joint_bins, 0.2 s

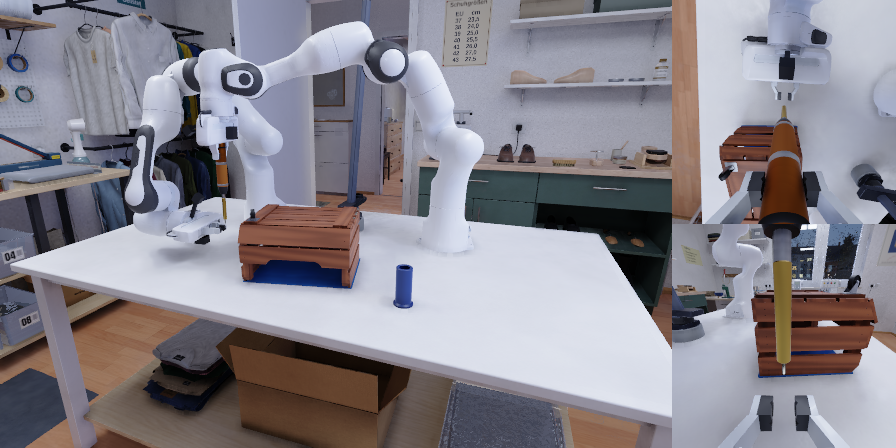R joints -26 34 8 135 60 89 12, 421 -277 94, -17 98 -4, 99 17 0, 18. L joints 55 29 6 80 -3 70 -15, 415 -254 324, 2 -2 -100, -97 -23 -1, 31. Camera 1372 523 468, -88 -38 -29, -39 92 -1

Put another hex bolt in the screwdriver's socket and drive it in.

123 128 122 123 120 134 130 56 124 108 129 144 130 132 124 0
